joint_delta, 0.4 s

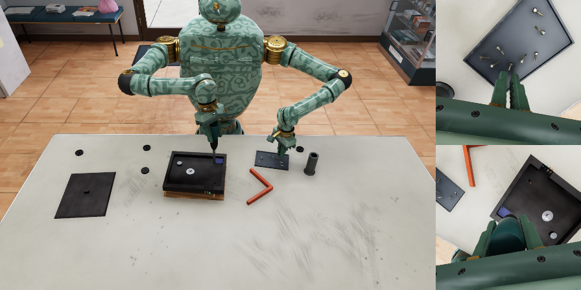R joints 103 24 -85 106 114 -100 70, 496 -23 197, 19 17 -97, 69 -72 0, 37. L joints 85 61 -95 121 -135 93 -31, 419 268 31, 0 0 -100, -91 -42 0, 7. Torso joints 244. Base. Camera 1406 -3 991, -74 -1 -68, -1 100 0

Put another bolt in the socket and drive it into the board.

R496498496497500499498463 L493487497488496492495501 B500500500
